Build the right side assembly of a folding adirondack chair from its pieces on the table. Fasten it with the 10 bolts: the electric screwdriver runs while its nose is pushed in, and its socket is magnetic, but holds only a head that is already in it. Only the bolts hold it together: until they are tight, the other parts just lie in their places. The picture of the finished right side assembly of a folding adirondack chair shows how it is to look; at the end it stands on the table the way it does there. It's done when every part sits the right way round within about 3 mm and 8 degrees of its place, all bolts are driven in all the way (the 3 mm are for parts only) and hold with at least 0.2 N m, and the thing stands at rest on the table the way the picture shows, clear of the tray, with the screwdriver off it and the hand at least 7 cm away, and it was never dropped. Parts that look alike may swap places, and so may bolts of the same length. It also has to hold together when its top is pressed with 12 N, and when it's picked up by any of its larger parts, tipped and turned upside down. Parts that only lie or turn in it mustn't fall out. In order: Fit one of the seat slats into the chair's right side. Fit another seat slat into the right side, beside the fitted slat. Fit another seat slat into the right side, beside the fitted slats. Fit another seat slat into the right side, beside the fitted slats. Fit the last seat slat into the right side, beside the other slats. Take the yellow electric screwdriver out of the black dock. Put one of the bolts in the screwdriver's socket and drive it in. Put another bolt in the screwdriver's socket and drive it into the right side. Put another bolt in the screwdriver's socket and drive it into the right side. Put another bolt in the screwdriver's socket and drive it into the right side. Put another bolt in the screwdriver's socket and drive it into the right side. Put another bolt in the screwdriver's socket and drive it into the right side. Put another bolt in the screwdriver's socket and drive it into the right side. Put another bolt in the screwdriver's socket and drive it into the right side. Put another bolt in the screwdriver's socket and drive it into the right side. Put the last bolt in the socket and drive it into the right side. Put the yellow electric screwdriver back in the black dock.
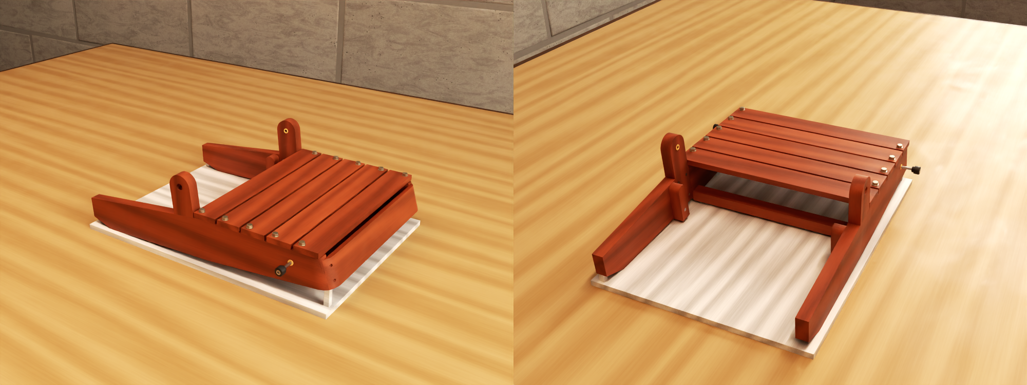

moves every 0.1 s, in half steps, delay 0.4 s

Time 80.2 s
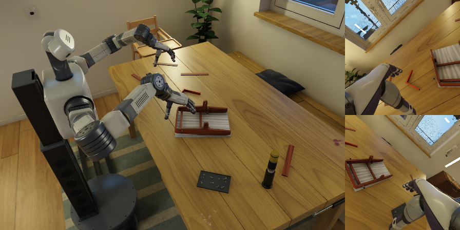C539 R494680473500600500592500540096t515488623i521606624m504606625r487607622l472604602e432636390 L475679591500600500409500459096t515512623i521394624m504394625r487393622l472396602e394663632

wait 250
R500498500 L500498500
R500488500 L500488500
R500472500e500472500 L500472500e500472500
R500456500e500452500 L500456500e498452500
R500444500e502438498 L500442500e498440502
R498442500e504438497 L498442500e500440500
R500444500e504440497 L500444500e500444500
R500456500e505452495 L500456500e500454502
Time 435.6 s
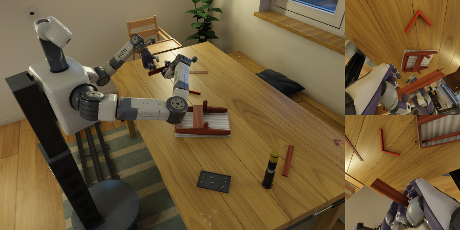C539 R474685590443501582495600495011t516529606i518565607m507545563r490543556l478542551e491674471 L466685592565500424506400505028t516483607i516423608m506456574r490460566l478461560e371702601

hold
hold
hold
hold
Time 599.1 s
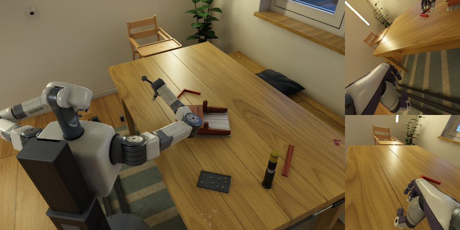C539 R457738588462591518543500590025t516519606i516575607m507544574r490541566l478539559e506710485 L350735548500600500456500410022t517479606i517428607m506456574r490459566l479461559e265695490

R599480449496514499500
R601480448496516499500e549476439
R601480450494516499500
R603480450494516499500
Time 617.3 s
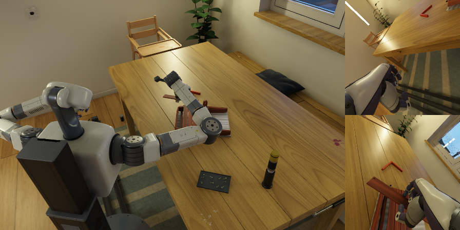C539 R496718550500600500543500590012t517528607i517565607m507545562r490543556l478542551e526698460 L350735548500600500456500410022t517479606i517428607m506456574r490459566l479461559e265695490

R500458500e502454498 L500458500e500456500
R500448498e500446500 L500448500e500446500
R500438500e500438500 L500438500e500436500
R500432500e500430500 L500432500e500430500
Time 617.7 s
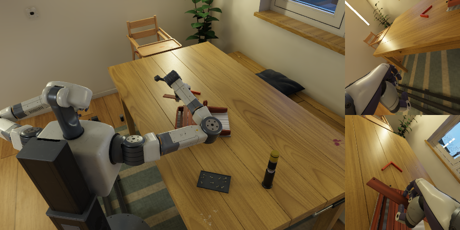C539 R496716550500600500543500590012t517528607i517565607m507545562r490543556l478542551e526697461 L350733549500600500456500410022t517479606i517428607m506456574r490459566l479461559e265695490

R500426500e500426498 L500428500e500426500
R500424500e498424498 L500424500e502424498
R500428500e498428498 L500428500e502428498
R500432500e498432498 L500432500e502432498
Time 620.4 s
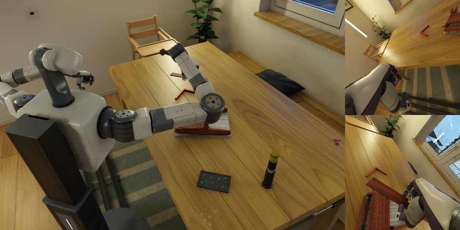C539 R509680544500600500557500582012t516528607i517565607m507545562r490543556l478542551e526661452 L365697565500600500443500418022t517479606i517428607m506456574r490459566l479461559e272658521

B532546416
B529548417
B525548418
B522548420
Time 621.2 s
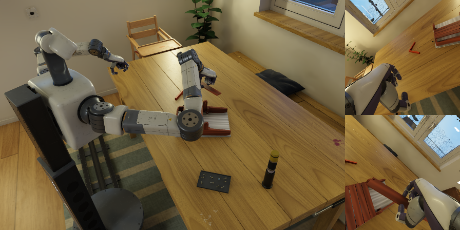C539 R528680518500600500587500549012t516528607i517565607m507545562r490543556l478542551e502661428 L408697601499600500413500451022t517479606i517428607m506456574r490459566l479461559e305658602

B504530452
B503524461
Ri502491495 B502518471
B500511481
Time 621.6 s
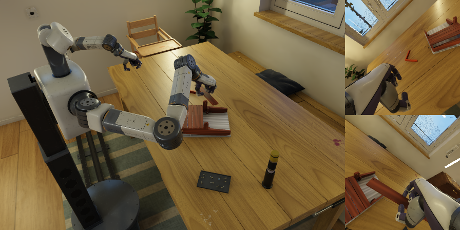C539 R526680502500600500595500530012t516528607i517565607m507545562r490543556l478542551e482661418 L426697607500600500404500470022t517479606i517428607m506456574r490459566l479461559e326658630

hold
hold
Ri501491496
hold
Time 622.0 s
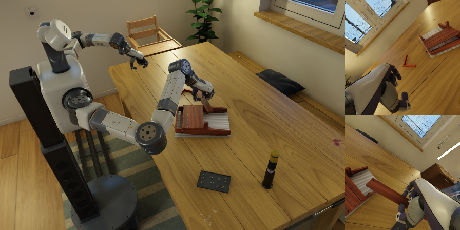C539 R522680492500600500598500518012t516528607i518565607m507545562r490543556l478542551e469661414 L435697608500600500402500482022t517479606i517428607m506456574r490459566l479461559e338658643

hold
hold
hold
hold
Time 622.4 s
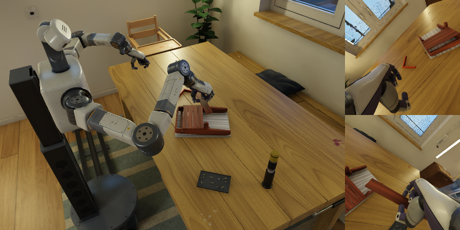C539 R522680490500600500599500517012t516528607i518565607m507545562r490543556l478542551e467661413 L436697608500600500401500483022t517479606i517428607m506456574r490459566l479461559e340658644

hold
hold
hold
hold
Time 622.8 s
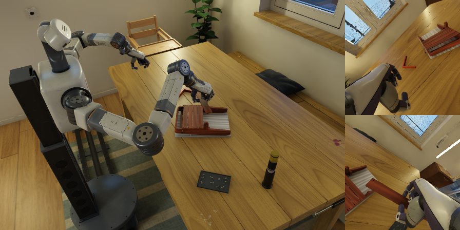C539 R521680490500600500599500517012t516528607i518565607m507545562r490543556l478542551e467661414 L436697608500600500401500483022t517479606i517428607m506456574r490459566l479461559e340658644

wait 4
Lt500501500i500498500
R500498500 L502500500498498500500t500502500
R500494500 L506502497496496503500
R500486500 L511504492493492505500
R500480500 L516506489487488508500
R502472500 L524508484482484511500
R500466502 L527508481478478514500
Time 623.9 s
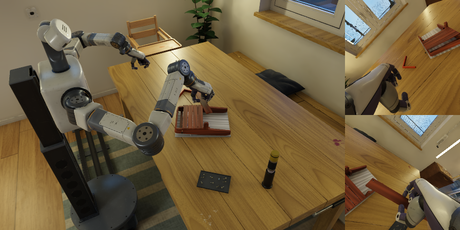C539 R522680490500600500599500517012t516528607i518565607m507545562r490543556l478542551e467661414 L436697608500600500401500483023t517480606i517426607m506456574r490459566l479461559e340658644

R499466506500502502500 L531510479474476515500
R496474511503504508500 L531512479474474515500
R493484519506508513500 L531514479474474515500
R489496528509514519500 L531512479474476515500
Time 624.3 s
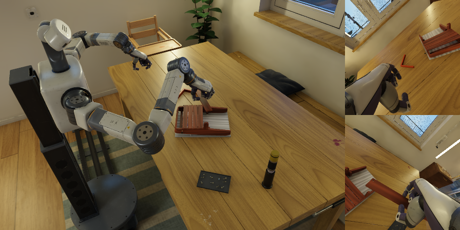C539 R522677490500600500599500517012t516528607i518565607m507545562r490543556l478542551e467660414 L439698606495600492403493476025t517481606i517426607m506456574r490459566l479461559e345659644

R484508539510518523500 L531512479474476515500
R483516545513520528500 L531512479474474517500
R482522548515522530500t501509496 L531514479472474517500
R482524548516522532500 L531514479472474515500
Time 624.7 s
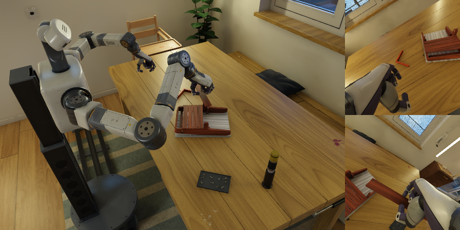C539 R521671492496600502599504514012t516528607i518565607m507545562r490543556l478542551e469657418 L445700600488595473410478462025t517481606i517426607m506456574r490459566l479461559e355660644

R480524550516522532500 L531516477474476515500
R478522550514522532500 L531514477474476515500
R480524548514522532500e509510531 L531516479474474515500
R481526546516522532500 L531516479474474515500e529508491
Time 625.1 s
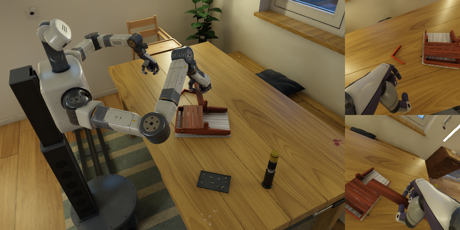C539 R517674501479597512598521502012t516528607i518565607m507545562r490543556l478542551e473658426 L451703595484587453421460453025t517481606i517426607m506456574r490459566l479461559e364662642

R481524546515522530500 L529514477474474515500
R480524548515522530500 L527510479474476515500
R478524548515522530500 L527512479474476517500
R478526550516522532500 L529514479474474517500
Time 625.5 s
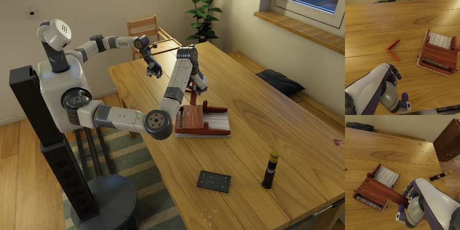C539 R512678511461588526590543491012t516528607i518565607m507545562r490543556l478542551e475661433 L457705590486575435435444449025t517481606i517426607m506456574r490459566l479461559e371665641

R480526548516522532500 L531516477474474515500
R479526546516522532500 L528516475474474515500
R477526546515522530500 L526514475472474515500
R476526549515522530500 L526512475472474515500
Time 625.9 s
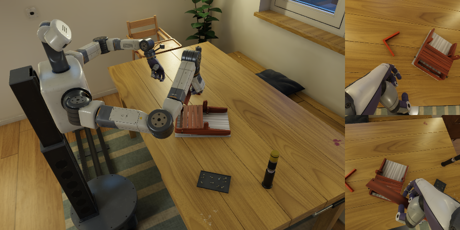C539 R507683522449575542577562483012t516528607i518565607m507545562r490543556l478542551e477665438 L463707585491561421450428451025t517481606i517426607m506456574r490459566l479461559e376667639

R476528549516522532500 L527514477474474515500
R478528548516522532500 L526516475474476517500
R478530548514522532500 L526516473474476517500
R478528548514522532500 L528514475474474515500
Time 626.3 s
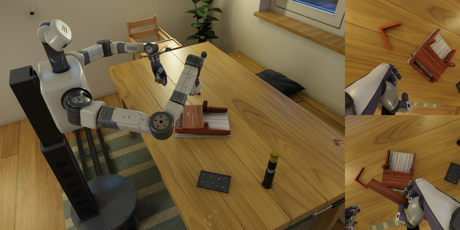C539 R503687532442558557559579480012t516528607i518565607m507545562r490543556l478542551e477672443 L469710580500544410467415458025t517481606i517426607m506456574r490459566l479461559e380672636

R476528549516522532500 L528514475474474515500
R474526549515522530500 L524514476472474515500
R472526549515522530500 L524514474472474515500
R473524547515522530500 L524514476474474515500
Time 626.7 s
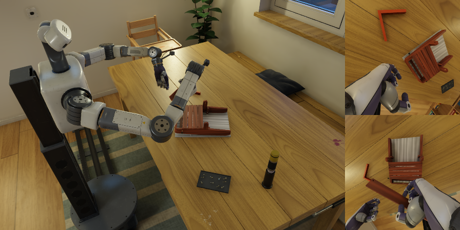C539 R498692542441538571537591481012t516528607i518565607m507545562r490543556l478542551e475680446 L475712575512528405483406470025t517481606i517426607m506456574r490459566l479461559e384677634

R477524542515520528500e483538505 L522512476478478514500
R480522538513518526500 L521510478480482512500
R485518529509514519500 L517508483483486509500
R489512520506510513500 L512506490489490506500
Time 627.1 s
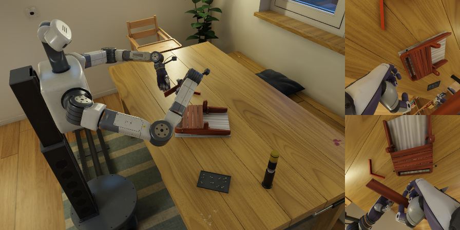C539 R493696552447518583514598487012t516528607i518565607m507545562r490543556l478542551e473688449 L481714570527512405497401487025t517481606i517426607m506456574r490459566l479461559e385682631

R494504511i502492496 L505504495494494503500
hold
R498500500500500500500
hold
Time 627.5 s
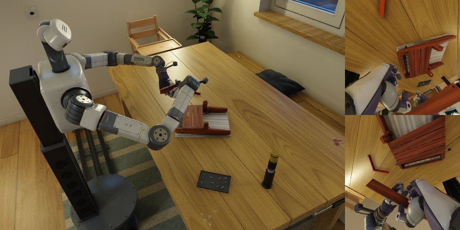C539 R490700560456503590495600495012t516528607i518565607m507545562r490543556l478542551e470695450 L486716566539501408506400501025t517481606i517426607m506456574r490459566l479461559e387686628

hold
hold
hold
hold
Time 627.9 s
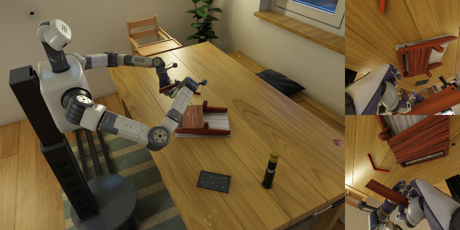C539 R489701562458500591492600496012t516528607i518565607m507545562r490543556l478542551e469697451 L486716565542500409508400504025t517481606i517426607m506456574r490459566l479461559e387687628

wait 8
Rt502508496
hold
hold
hold
hold
hold
hold
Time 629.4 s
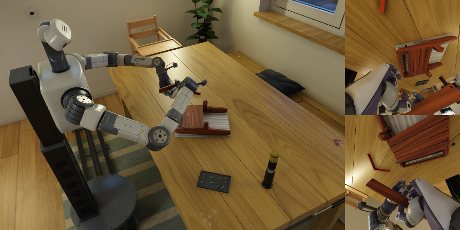C539 R489701562458500591492600496012t517528607i518565607m507545562r490543556l478542551e469697451 L486716565542500409508400504025t517481606i517426607m506456574r490459566l479461559e387687628

hold
hold
Rt500509496
hold
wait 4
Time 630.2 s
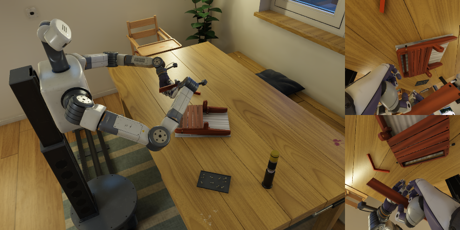C539 R489701562458500591492600496012t517528607i518565607m507545562r490543556l478542551e469697451 L486716565541500409508400504025t517481606i517426607m506456574r490459566l479461559e387687628

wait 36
R503498495500500498500 L502498500502502500500
R508496485497498496500 L504496499504504499500
R517490467494496489500 L508494497507508495500
R526486447491492483500 L511492496513512492500
R533480432486490476500 L515488495518516489500
R535478421483486470500 L519482493524520488500
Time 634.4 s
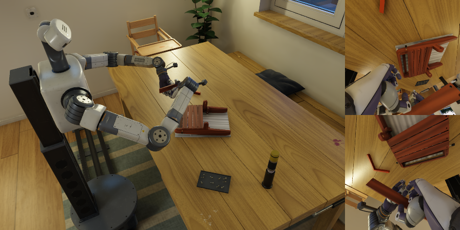C539 R489701561458501591493600496012t517528607i518565607m507545562r490543556l478542551e469696450 L487716565541500409507400503025t517481606i517426607m506456574r490459566l479461559e387687628

R535478421482484468500 L519480493526524485500
R532484426482484467500 L521478492526526485500e538464485
R527490434480486467500 L521480492526526485500
R523494445480486467500e505462471 L523478490528524485500
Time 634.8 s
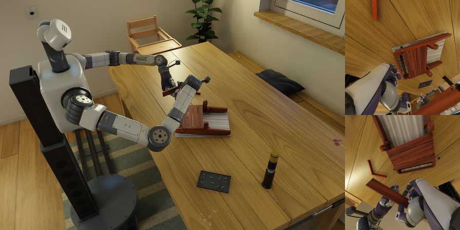C539 R494698550454513588506599489012t517528607i518565607m507545562r490543556l478542551e471692445 L489714564533507406501400493025t517481606i517426607m506456574r490459566l479461559e391684627

R519496454480484467500 L521478490528524483500
R516502463480484467500 L521478492526524483500
R513506469480484467500 L521482490526526485500
R510508474482486467500 L523480490526526485500
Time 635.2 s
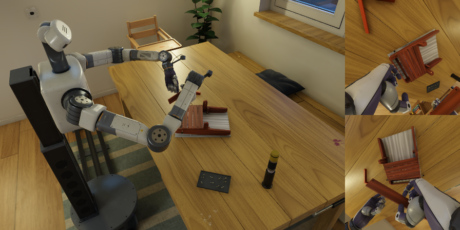C539 R500696535450535580530593478012t517528607i518565607m507545562r490543556l478542551e472684438 L492711563517522404488404476025t517481606i517426607m506456574r490459566l479461559e399678624

R507512479480486465500 L521480490528526483500
R503516483480486465500 L520478488528524483500
R498518490480484467500 L520478488528524483500
R497522494482484467500 L521480490526524485500
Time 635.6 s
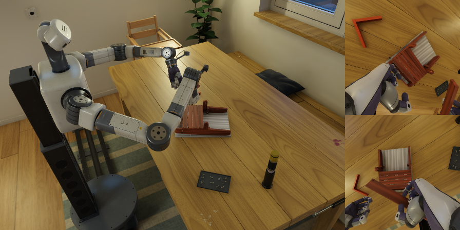C539 R503697528453556568553580472012t517528607i518565607m507545562r490543556l478542551e473678434 L496707561504538408473411462025t517481606i517426607m506456574r490459566l479461559e405671619

R495526497482484467500 L521482490526524485500
R494528501480486467500 L520480488526524485500
R491528508480486467500 L520480488528526483500
R488530514482486467500 L518478489528526483500
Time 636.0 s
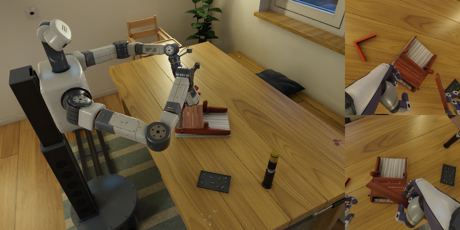C539 R504701524462574555573561469012t517528607i518565607m507545562r490543556l478542551e473676432 L500704559494555417456424453025t517481606i517426607m506456574r490459566l479461559e411665614

R486536523482484467500 L518480489526524483500
R483540529480484467500 L518480489526524485500
R478546538480486467500 L520480486526524485500
R472550547482486467500 L518480489528524483500e512468478
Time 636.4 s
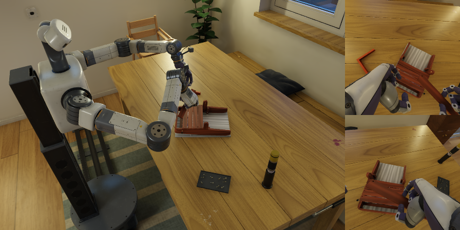C539 R503707524476588541588538471012t517528607i518565607m507545562r490543556l478542551e473676433 L503701558487570430440438449025t517481606i517426607m506456574r490459566l479461559e416660609

R469556556482486467500e506518562 L518482489528524483500
R466558563482486467500 L516482489528526483500
R468560562483486470500 L518480487526526485500
R469566556486488478500 L516484489526524485500
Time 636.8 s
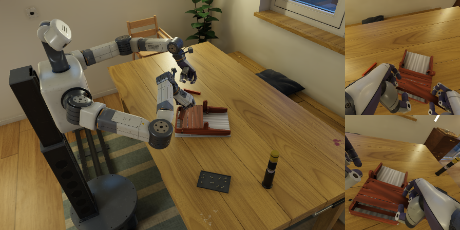C539 R500716530494596527596513477012t517528607i518565607m507545562r490543556l478542551e474678439 L507697556484583446426454451025t517481606i517426607m506456574r490459566l479461559e419655604

R478560540491492483500 L518482487526524483500
R488552522496496489500 L516482487526524483500
R495538509e494512513 L516482487526526483500
R496524503 L516484487526526485500
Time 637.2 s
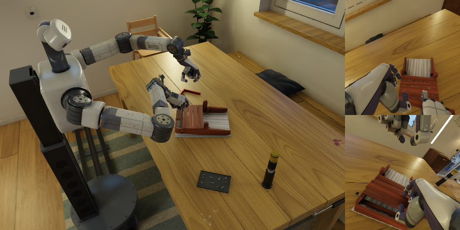C539 R494728542512598516599490487012t517528607i518565607m507545562r490543556l478542551e475683453 L511694554486593466414471458025t517481606i517426607m506456574r490459566l479461559e421649600

R500514500500500500500 L514486489524522486500
L511488492520518488500
L507490493516514489500
L505492495511510492500
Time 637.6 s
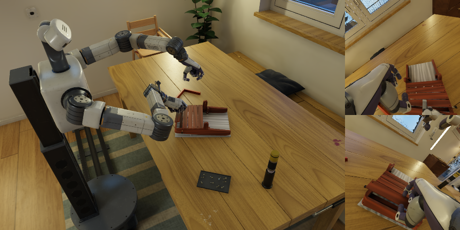C539 R492737546518597513598483490012t517528607i518565607m507545562r490543556l478542551e473688460 L514690553492599485405488471025t517481606i517426607m506456574r490459566l479461559e423645596

hold
L502498498502502500500
hold
L500500500
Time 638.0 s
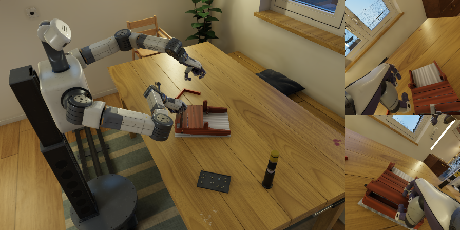C539 R492739546518597513598483490012t517528607i518565607m507545562r490543556l478542551e473688460 L517688552499600499402499482025t517481606i517426607m506456574r490459566l479461559e423643594

hold
hold
hold
hold
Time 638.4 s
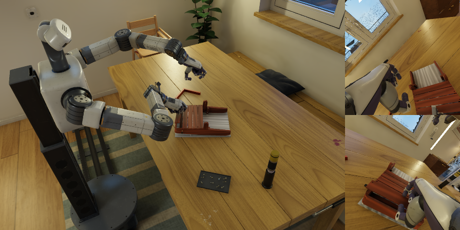C539 R492739546518597513598483490012t517528607i518565607m507545562r490543556l478542551e473688460 L517688551500600501401500483025t517481606i517426607m506456574r490459566l479461559e423643594

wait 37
R500502500502500500500
R500506498504498499500
R500512498506496499500
R502516498508494499500
R502518500510494500500
R502520498510496500500
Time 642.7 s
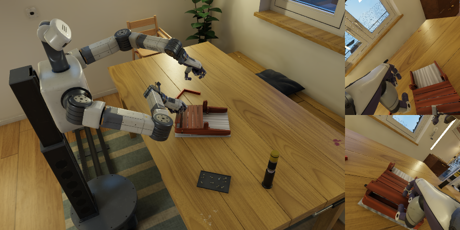C539 R492739546518597514598483490012t517528607i518565607m507545562r490543556l478542551e473689460 L517688552500600500401500483025t517481606i517426607m506456574r490459566l479461559e423643594

R502520498
R500514500504498499500
R500508500
R500506500
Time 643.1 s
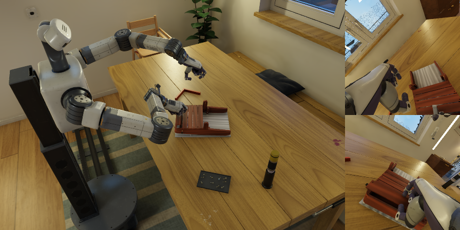C539 R493741546518596519598483492012t517528607i518565607m507545562r490543556l478542551e472690457 L517688551500600500401500483025t517481606i517426607m506456574r490459566l479461559e423643594

hold
R500502500
R500502500
hold
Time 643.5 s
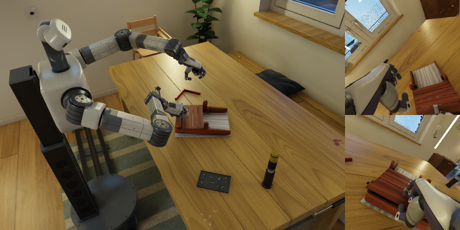C539 R493744546518596523598483493012t517528607i518565607m507545562r490543556l478542551e471692455 L517688552500600500401500483025t517481606i517426607m506456574r490459566l479461559e423643594

hold
hold
hold
hold
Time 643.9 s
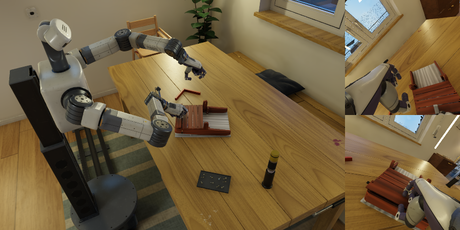C539 R493745546518596523598483493012t517528607i518565607m507545562r490543556l478542551e471692455 L517688552500600500401500483025t517481606i517426607m506456574r490459566l479461559e423643594

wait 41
R502502500
R502504500
R502506500
R500504500
hold
hold
R500502500t500507497i500493497
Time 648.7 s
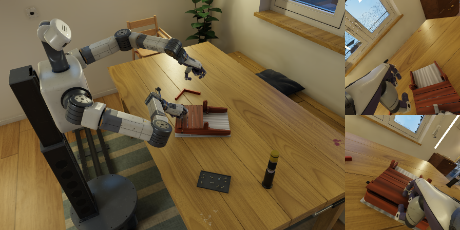C539 R493746546518596523598483493012t517528607i518565607m507545562r490543556l478542551e471692455 L517688552500600500401500483025t517481606i517426607m506456574r490459566l479461559e423643594

Rt500503499i500497499
Rt500499500i500501500
Rt500497500i501503500
Rt499494501i500505500
Rt500495500m500500501r500500501l500500501
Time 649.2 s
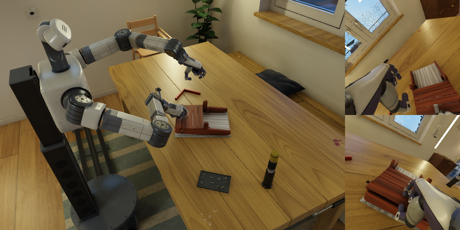C539 R493746546518596523598483493012t517528607i518565607m507545562r490543556l478542551e471693455 L517688552500600500401500483025t517481606i517426607m506456574r490459566l479461559e423643594

Ri499503500m500499505r500500503l500498504
Rm500499506r500499504l500499503
Ri499501500m500500506r500498507l501498505
Rm500500506r500499504l500500503
